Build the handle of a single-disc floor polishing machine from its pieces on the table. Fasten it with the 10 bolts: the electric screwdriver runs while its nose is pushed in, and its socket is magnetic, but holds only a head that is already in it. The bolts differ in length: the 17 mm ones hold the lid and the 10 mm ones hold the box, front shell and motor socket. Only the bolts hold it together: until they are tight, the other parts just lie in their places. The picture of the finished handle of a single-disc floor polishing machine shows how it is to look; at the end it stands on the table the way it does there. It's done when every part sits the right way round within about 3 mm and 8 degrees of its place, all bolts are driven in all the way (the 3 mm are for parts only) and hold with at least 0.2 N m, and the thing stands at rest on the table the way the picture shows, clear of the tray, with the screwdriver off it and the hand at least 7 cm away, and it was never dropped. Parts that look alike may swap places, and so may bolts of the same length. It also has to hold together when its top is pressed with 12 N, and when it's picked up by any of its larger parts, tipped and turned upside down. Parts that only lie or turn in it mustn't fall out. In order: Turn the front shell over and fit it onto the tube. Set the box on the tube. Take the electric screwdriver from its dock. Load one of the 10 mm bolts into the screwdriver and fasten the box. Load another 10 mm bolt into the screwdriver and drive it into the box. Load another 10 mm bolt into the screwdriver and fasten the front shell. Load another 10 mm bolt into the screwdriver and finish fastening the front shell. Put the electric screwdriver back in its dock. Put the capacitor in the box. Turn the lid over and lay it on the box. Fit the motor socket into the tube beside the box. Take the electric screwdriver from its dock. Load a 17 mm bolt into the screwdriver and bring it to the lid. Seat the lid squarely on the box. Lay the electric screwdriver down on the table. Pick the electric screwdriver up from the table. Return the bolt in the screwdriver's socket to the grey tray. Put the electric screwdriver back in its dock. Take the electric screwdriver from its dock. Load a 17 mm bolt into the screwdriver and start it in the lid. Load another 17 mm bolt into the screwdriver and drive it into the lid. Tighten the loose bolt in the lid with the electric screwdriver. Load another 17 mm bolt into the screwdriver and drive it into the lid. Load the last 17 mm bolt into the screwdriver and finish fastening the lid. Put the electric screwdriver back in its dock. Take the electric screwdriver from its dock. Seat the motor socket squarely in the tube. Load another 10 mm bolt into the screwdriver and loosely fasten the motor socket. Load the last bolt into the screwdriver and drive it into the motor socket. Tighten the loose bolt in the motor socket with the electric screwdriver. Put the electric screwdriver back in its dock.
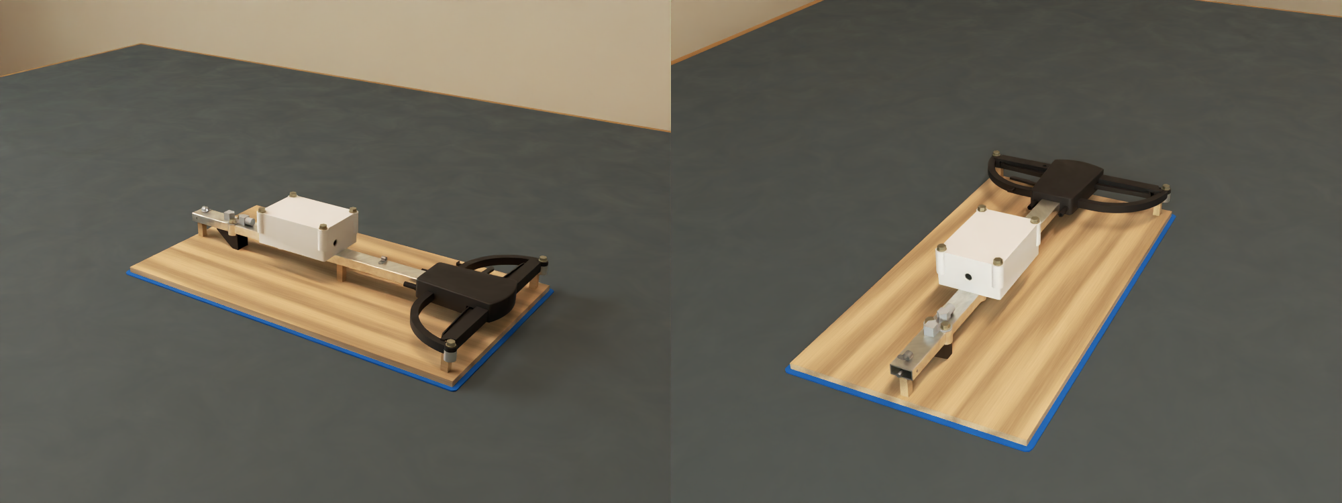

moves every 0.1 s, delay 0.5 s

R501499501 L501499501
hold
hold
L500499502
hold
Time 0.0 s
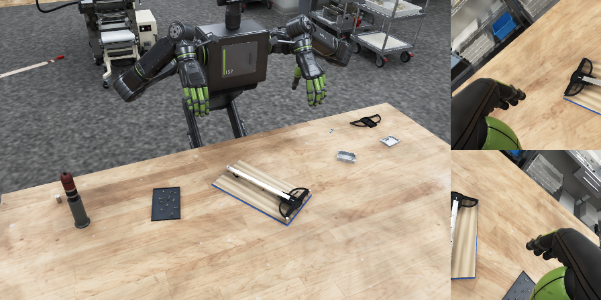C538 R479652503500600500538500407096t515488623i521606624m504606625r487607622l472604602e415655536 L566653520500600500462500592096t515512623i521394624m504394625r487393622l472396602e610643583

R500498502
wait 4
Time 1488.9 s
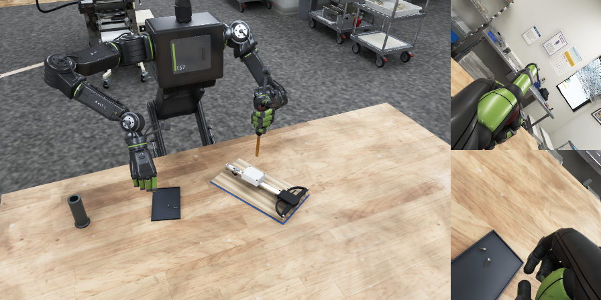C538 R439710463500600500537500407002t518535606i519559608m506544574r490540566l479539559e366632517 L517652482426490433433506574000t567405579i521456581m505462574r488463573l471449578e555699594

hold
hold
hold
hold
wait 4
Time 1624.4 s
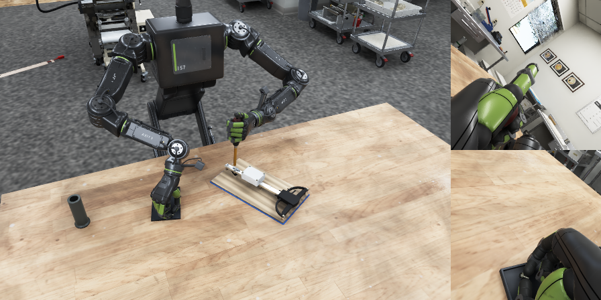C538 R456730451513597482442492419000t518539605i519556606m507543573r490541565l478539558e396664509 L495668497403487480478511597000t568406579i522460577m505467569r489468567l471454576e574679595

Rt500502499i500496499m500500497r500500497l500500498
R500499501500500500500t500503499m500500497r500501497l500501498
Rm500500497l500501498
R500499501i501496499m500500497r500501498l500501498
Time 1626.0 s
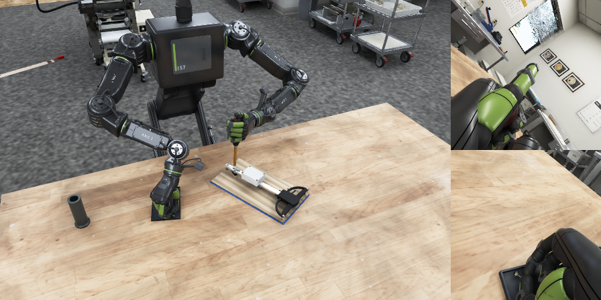C538 R456730451513597481442492419000t518542605i519553607m507544565r490542558l478541552e396664509 L495668497403487480478511597000t568406579i522460577m505467569r489468567l471454576e574679595

R500496500
R500492500l500501499
R500489501i500495498
R500491501
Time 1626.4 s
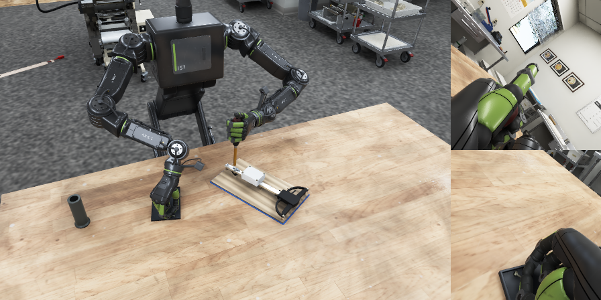C538 R456730451513597481442492419000t518542605i520553606m507545563r490543556l479541551e396664509 L495668497403487480478511597000t568406579i522460577m505467569r489468567l471454576e574679595

hold
hold
hold
hold
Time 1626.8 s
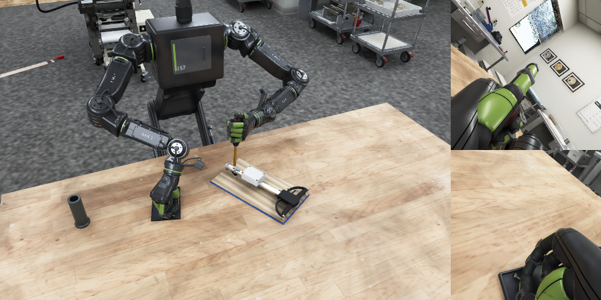C538 R456727451513597481442492419000t518542606i520553607m507545563r490543556l478542551e395663509 L495668497403487480478511597000t568406579i522460577m505467569r489468567l471454576e574679595

hold
R499494501t500503498i500497498m500499501r500500501l500499501
R499489502t500498500i500502500m500498504r500500504l500499502
R499482502t500494501i499506501m500497508r500499506l501498505
R500478503t500494501i499506501m500499506r500498508l501498507
R500478502501500499500m500500504
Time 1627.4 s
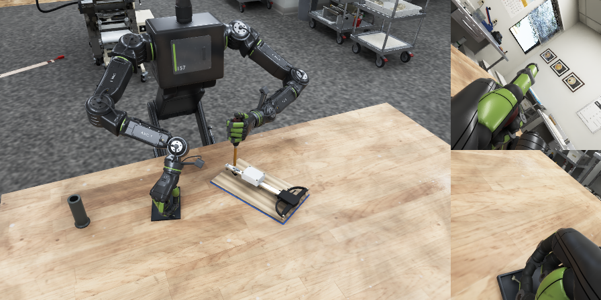C538 R456727450513597481442492419000t518542606i519552607m507545563r490543556l478542551e395663508 L495668497403487480478511597000t568406579i522460577m505467569r489468567l471454576e574679595

R500484502m500500502r500498503l500499504
R500490501t500499500m499500502r500499501
Rm499500502
hold
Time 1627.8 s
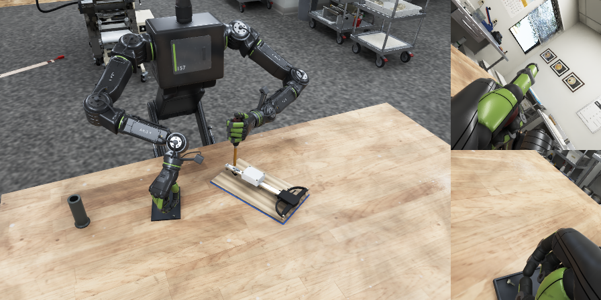C538 R456720451513597481442492419000t518537606i518558608m507542570r490541562l479540556e394661508 L495668497403487480478511597000t568406579i522460577m505467569r489468567l471454576e574679595

Rm500501502
hold
hold
hold
